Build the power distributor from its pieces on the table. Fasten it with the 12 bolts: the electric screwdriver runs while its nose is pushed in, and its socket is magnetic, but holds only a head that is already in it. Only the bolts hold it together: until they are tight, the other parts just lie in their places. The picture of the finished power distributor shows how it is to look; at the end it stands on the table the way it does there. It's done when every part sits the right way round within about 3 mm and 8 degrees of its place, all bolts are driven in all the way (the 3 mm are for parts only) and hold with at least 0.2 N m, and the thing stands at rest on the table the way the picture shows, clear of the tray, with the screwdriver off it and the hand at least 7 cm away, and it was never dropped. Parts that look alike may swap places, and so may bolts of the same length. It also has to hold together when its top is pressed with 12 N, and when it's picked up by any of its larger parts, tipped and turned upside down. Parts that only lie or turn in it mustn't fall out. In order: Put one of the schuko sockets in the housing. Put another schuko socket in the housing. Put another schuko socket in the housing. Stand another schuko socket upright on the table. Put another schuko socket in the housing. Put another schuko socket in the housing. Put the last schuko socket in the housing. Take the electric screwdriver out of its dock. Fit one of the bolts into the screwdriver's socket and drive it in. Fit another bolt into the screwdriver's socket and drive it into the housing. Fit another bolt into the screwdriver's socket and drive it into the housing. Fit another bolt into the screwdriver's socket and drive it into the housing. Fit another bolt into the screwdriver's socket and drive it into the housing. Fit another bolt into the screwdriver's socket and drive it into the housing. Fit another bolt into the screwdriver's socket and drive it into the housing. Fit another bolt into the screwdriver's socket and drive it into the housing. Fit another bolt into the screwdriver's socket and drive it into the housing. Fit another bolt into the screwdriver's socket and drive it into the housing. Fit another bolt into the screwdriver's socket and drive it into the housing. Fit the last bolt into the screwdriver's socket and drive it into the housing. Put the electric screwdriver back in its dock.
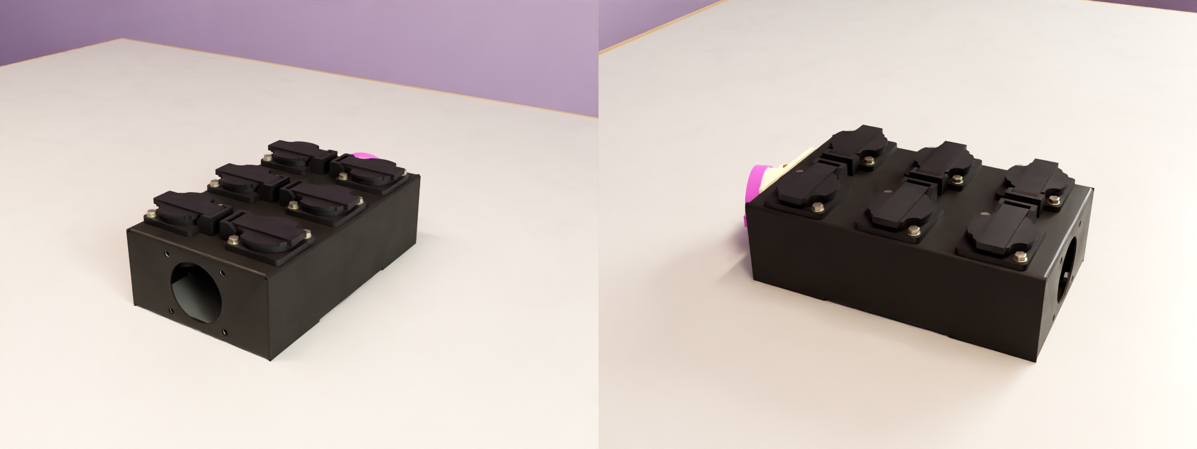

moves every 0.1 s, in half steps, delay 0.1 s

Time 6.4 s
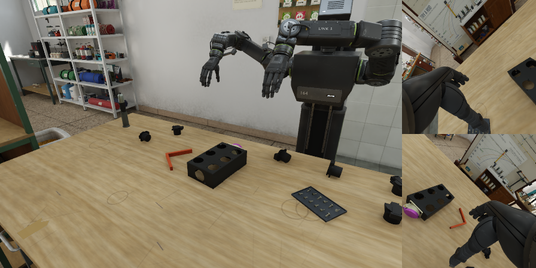C525 R513567533500600499442500419081t513490603i518589604m503589605r489590602l476588586e558527620 L558557448500600501558500581081t513510603i518411604m503410605r489410602l476412586e646521452

R503498501 L503498501
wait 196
E495499
E474498
E441495
E408492
E385489
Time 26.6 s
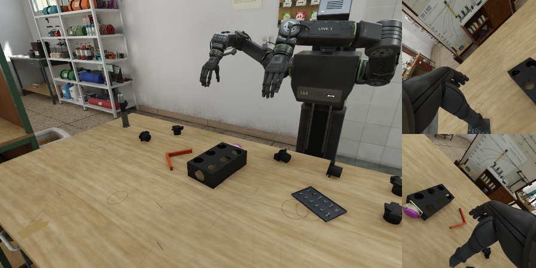C525 R513567533500600499442500419081t513490603i518589604m503589605r489590602l476588586e558527620 L558557448500600501558500581081t513510603i518411604m503410605r489410602l476412586e646521452

E380488
E394490
E425493
hold
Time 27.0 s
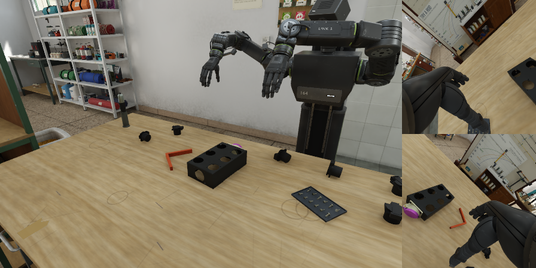C525 R513567533500600499442500419081t513490603i518589604m503589605r489590602l476588586e558527620 L558557448500600501558500581081t513510603i518411604m503410605r489410602l476412586e646521452

hold
hold
hold
hold
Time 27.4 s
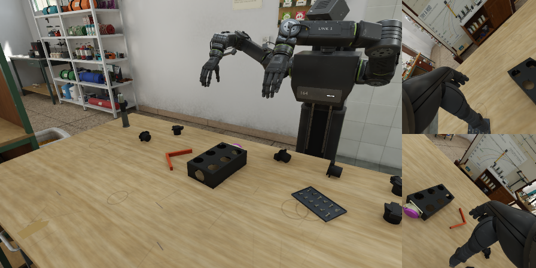C525 R513567533500600499442500419081t513490603i518589604m503589605r489590602l476588586e558527620 L558557448500600501558500581081t513510603i518411604m503410605r489410602l476412586e647521452

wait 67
E505501
E524505
E555510
E586516
E604519
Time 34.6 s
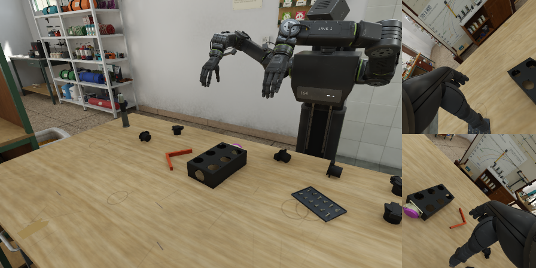C525 R513567533500600499442500419081t513490603i518589604m503589605r489590602l476588586e558527620 L558557448500600501558500581081t513510603i518411604m503410605r489410602l476412586e646521452

E600519
E575514
hold
hold
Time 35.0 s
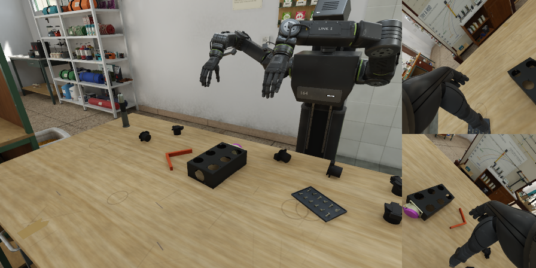C525 R513567533500600499442500419081t513490603i518589604m503589605r489590602l476588586e558527620 L558557448500600501558500581081t513510603i518411604m503410605r489410602l476412586e646521452

hold
hold
hold
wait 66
L509498496498502501500
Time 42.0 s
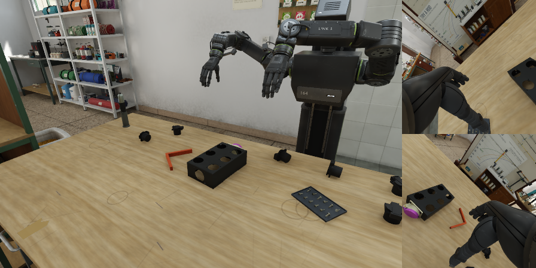C525 R513567533500600499442500419081t513490603i518589604m503589605r489590602l476588586e558527620 L558557448500600501558500581081t513510603i518411604m503410605r489410602l476412586e646521452

L528498485495508504500e535482487
L554498466490514510500e572464477
L583500445485522513500e614464460
L604500429483528517500
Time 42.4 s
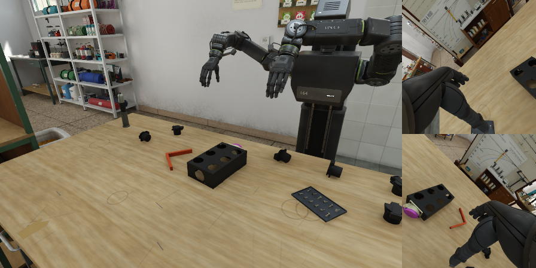C525 R512567533500600499442500419081t513490603i518589604m503589605r489590602l476588586e558527620 L564557443495600495564507577081t513510603i518411604m503410605r489410602l476412586e657516449

L615498424481534518500
L620498423481534521500
L621498425482536523500
L623500424482534523500
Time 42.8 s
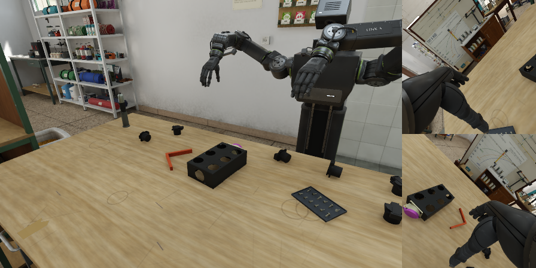C525 R513567533500600499442500419081t513490603i518589604m503589605r489590602l476588586e558527620 L585557428479597486577525559081t513510603i518411604m503410605r489410602l476412586e684521438

L621500422485534523500
L620500421485534523500e661578497
L620502421486534525500
L614502425488532524500
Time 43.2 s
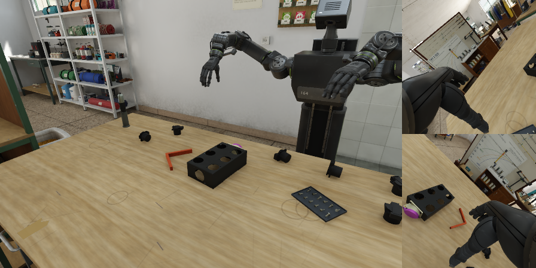C525 R513567533500600499442500419081t513490603i518589604m503589605r489590602l476588586e558527620 L602557416465592483582539542081t513510603i518411604m503410605r489410602l476412586e712534436

L596502438491526521500
L572502453493520517500
L542500472
hold
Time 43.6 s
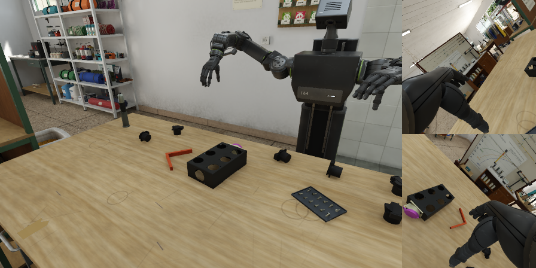C525 R513567533500600499442500419081t513490603i518589604m503589605r489590602l476588586e558527620 L616557407452586484581550529081t513510603i518411604m503410605r489410602l476412586e726544440

hold
hold
hold
hold
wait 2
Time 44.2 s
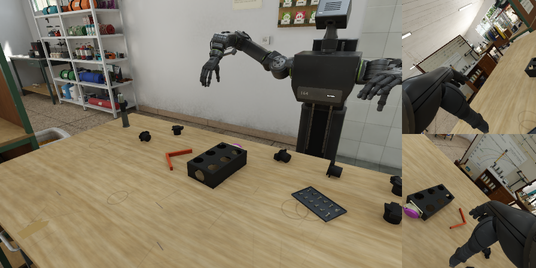C525 R513567533500600500442500419081t513490603i518589604m503589605r489590602l476588586e558527620 L616557407452586484582550529081t513510603i518411604m503410605r489410602l476412586e727544440

hold
R501498502 L501496502
R503488500e500488500 L501488502e500484500
R503472500e500472500 L501472502e500468500
R501454502e500452500 L502454503e500450500
R502438503e500438500 L502438503e500436500
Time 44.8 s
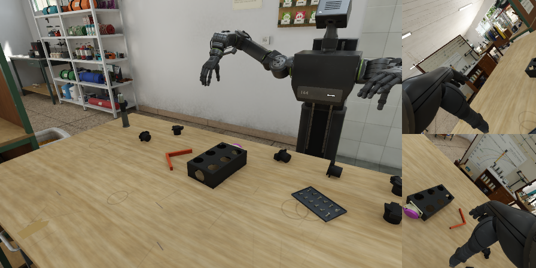C525 R513564533500600499442500419081t513490603i518589604m503589605r489590602l476588586e558524620 L616555407452586484581550529081t513510603i518411604m503410605r489410602l476412586e727540440

R502428503e498428501 L502428503e500426500
R503422500e497422500 L503422500e499420498
R501422502e496420501 L503422500e499422498
R501428502e494424502 L503428500e499426496
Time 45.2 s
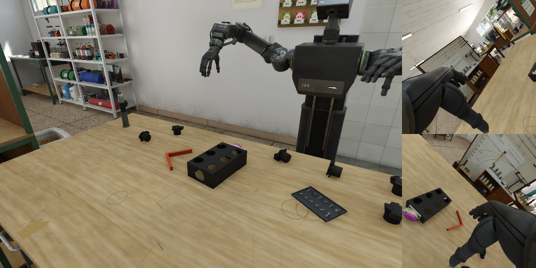C525 R513552533500600500442500419081t513490603i518589604m503589605r489590602l476588586e559512619 L616543407452586484581550529081t513510603i518411604m503410605r489410602l476412586e727527440

R501438502e494434505 L501440502e501438494
R501456502e491450504 L501454502e501454494
R501474502
hold
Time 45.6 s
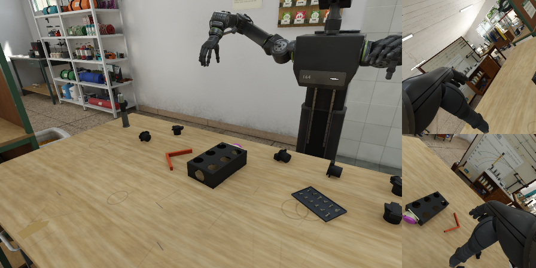C525 R513542533500600499442500419081t513490603i518589604m503589605r489590602l476588586e558503619 L616533407452586484582550529081t513510603i518411604m503410605r489410602l476412586e727519440

hold
hold
R504498502
hold
hold
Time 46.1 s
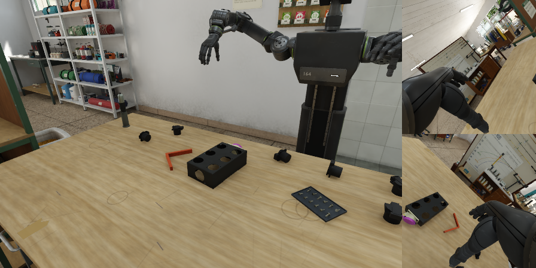C525 R513542533500600499442500419081t513490603i518589604m503589605r489590602l476588586e558503619 L616532407452586484582550529081t513510603i518411604m503410605r489410602l476412586e727519440

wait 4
Rr500499500
Ri501500500m501500500r500483501l501493503
Ri502500500r501456489l503469505
Rm502500500r502447464l506449488
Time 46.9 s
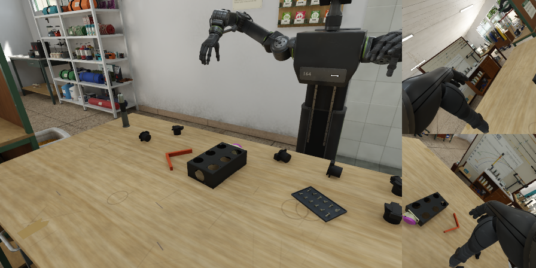C525 R513542533500600499442500419081t513490603i519589604m504589605r490557598l478567591e558503620 L616532407452586484582550529081t513510603i518411604m503410605r489410602l476412586e727519440

Rr502464455l505454464
Rr501488466l505478461
Rl501497476
Rr500500496l500501494
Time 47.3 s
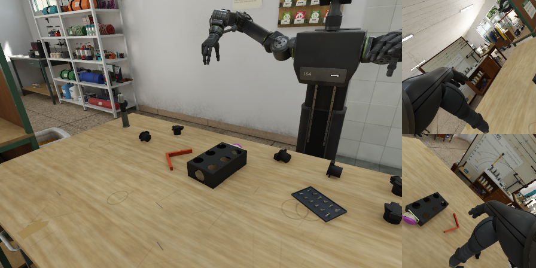C525 R513542533500600499442500419081t513489603i520589604m505589605r491534557l482533553e558503619 L616532407452586484582550529081t513510603i518411604m503410605r489410602l476412586e727519440

Rl500500498
Rr500500499
hold
Rl500500499
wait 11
Ri500499500
R509512496501502494500t500501500m500499500
R522530486502506486500i500498501
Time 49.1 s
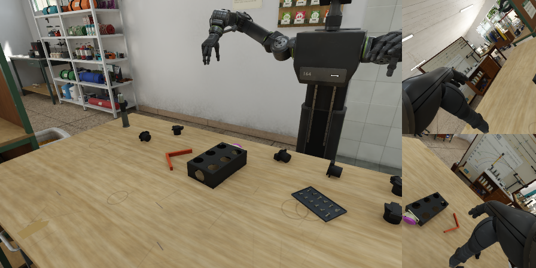C525 R513542533501600500441500419081t513490603i520588604m505589605r491534556l482533550e558503619 L616532407452586484582550529081t513510603i518411604m503410605r489410602l476412586e727519440

R540556474506510474500i500497501
R556580462506514464500t500503501
R567594456504516458500t500504501i500499500
R574600452500518456500t500503501i500499500m500496500
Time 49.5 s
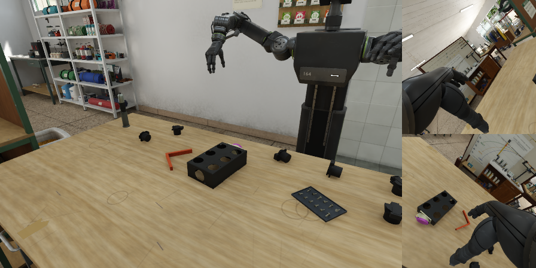C525 R523556526522598502436516424081t513493604i520585605m505589605r491534556l482533550e553503615 L616532407452586484582550529081t513510603i518411604m503410605r489410602l476412586e727519440

R576600452495520459500
R579604453490522463500e459530470
R582604456485522466500
R583602457482522468500
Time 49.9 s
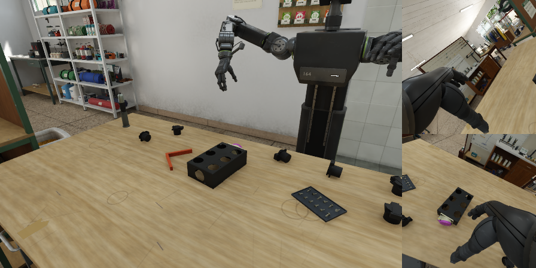C525 R535571518540591495433526431078t513494604i519584605m505585605r491534556l482533550e545509610 L616532407452586484582550529081t513510603i518411604m503410605r489410602l476412586e727519440

R583602457480522472500
R582604456476524478500
R582604456472524481500
R586602458468524483500
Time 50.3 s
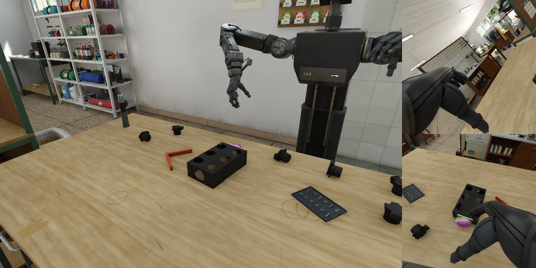C525 R549589510551583478428528437078t513494604i519584605m505585605r491534556l482533550e539522606 L616532407452586484582550529081t513510603i518411604m503410605r489410602l476412586e727519440

R587602460465522486500
R586600458463522490500
R586602458458520496500
R587600457455520503500
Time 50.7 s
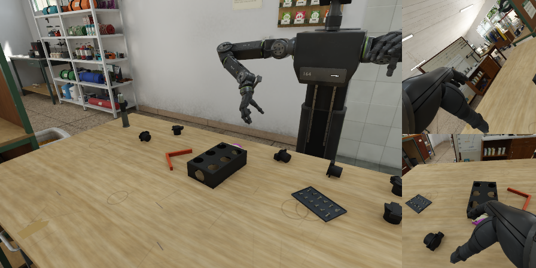C525 R563606502553573456422521441078t513494604i520584605m505585605r491534556l482533550e538549605 L616532407452586484582550529081t513510603i518411604m503410605r489410602l476412586e727519440

R586600458453520507500
R581598461455520510500
R563590472464516509500
R540578484479510508500
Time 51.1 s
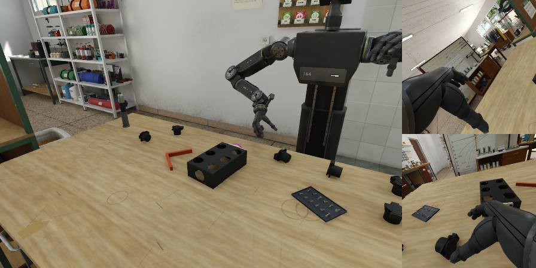C525 R576622495545560434415504447078t513494604i520584605m505585605r491534556l482533550e557581608 L616532407452586484582550529081t513510603i518411604m503410605r489410602l476412586e727519440

R520556493
R507532500
hold
hold
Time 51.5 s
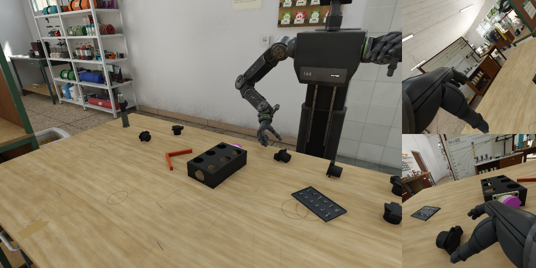C525 R578630494542558430414500448078t513494604i520584605m505585605r491534556l482533550e565588608 L616532407452586484582550529081t513510603i518411604m503410605r489410602l476412586e727519440

hold
hold
hold
R500500500
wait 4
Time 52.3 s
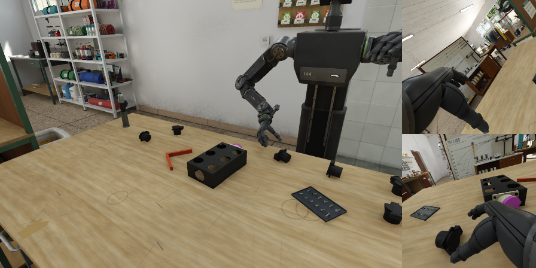C525 R578630494542558430414500448078t513494604i520584605m505585605r491534556l482533550e565588608 L616532407452586484581550529081t513510603i518411604m503410605r489410602l476412586e727519440

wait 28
R501500502
R504510492
R509522481497500500500
R513534471
R517540466
R518538467499500498500
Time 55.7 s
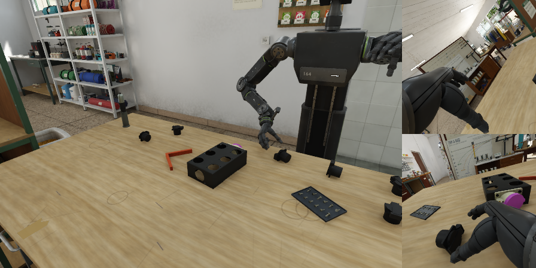C525 R579634490542558430414499448078t513494604i520584605m505585605r491534556l482533550e569593604 L616532407452586484582550529081t513510603i518411604m503410605r489410602l476412586e727519440

R517532473
R516524478
R515518479
R511512487
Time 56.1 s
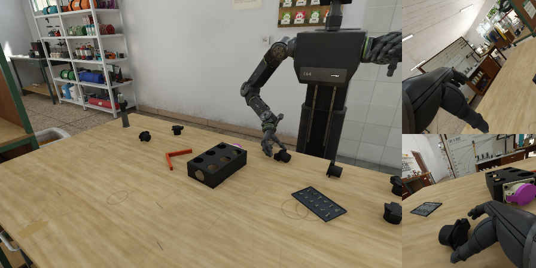C525 R582639485542557430414500448078t513494604i520584605m505585605r491534556l482533550e573598600 L616532407452586484581550529081t513510603i518411604m503410605r489410602l476412586e727519440

hold
hold
hold
Rt500505500i500495500m500495500
hold
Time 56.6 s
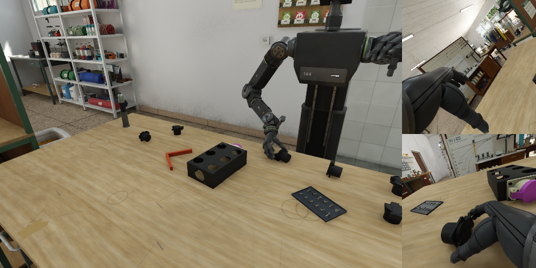C525 R583640484542557430414500448076t513495605i519583606m505584605r491534556l482533550e574599599 L616532407452586484581550529081t513510603i518411604m503410605r489410602l476412586e727519440

Rt500505500m500495500
Rt500504500i500496500m500495500
Rt500504500i500496500m500495500
Rt500505500i500496500m500495500
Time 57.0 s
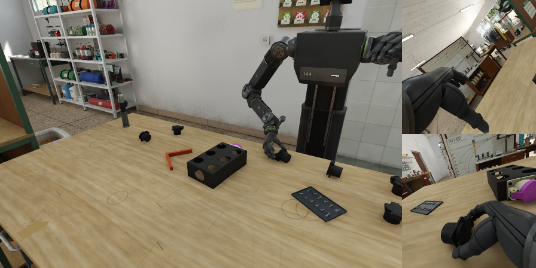C525 R583640484542557430414500448064t513501605i519578605m505578605r491534556l482533550e574599599 L616532407452586484581550529081t513510603i518411604m503410605r489410602l476412586e727519440

Rt500504500i500496500m500495500
Rt500501500i501500500m500499500
Rt500508500i500497500m500496499r500500499l500500499
Rt500517500i500493500m500493499r500500497l501500498
Rt501523499i499490500m500490499
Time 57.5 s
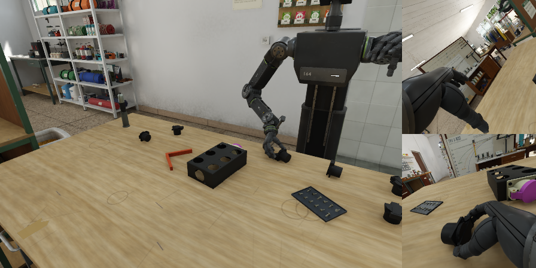C525 R583640484542557430414500448059t513504605i520575605m505575605r492534554l482533549e574599599 L616532407452586484581550529081t513510603i518411604m503410605r489410602l476412586e727519440

Ri499490500m500490499l501500498
Rt501522498i499488500m500488499r500500498l501500498
Rt501521498r500500498
Rr500500498l500500498
Rr500500498l500500498
Rr500500498
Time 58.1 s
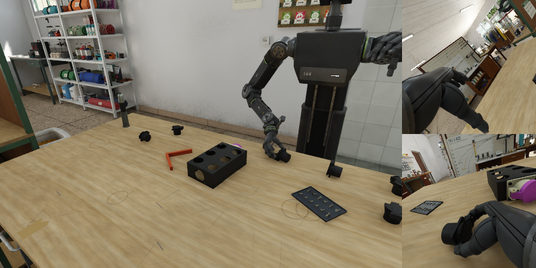C525 R583640484542557430414500448057t513505605i520574605m506575605r492533550l482533545e574599599 L616532407452586484581550529081t513510603i518411604m503410605r489410602l476412586e727519440

Rr500500498l500500498
Rr500501498l500501498
Rt502521498
hold
Rr500501499l500501499
hold
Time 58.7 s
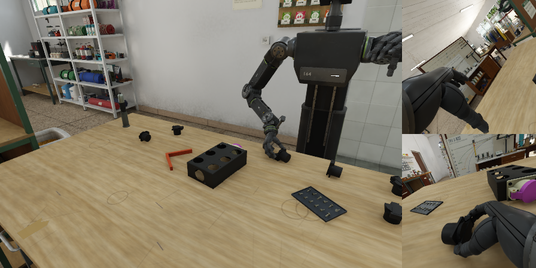C525 R583640484542557430414500448057t513505605i520574605m506575605r491536547l481535543e574599599 L616532407452586484581550529081t513510603i518411604m503410605r489410602l476412586e727519440

hold
Rr499501499l500501500
hold
Rt501521498
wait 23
R501486502
R501466502500498500500
R490442500502492503500
